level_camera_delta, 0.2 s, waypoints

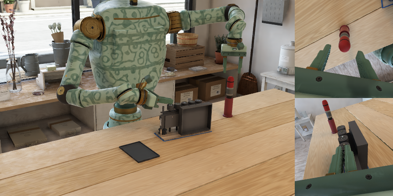R 99 530 1509, 88 27 38, 40 -1 -92, 6. L 402 450 1721, 1 100 1, -99 1 11, 56. Base. Camera 680, 0 32 95, 100 -1 0

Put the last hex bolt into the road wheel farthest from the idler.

R500503500500500500494 L500500500
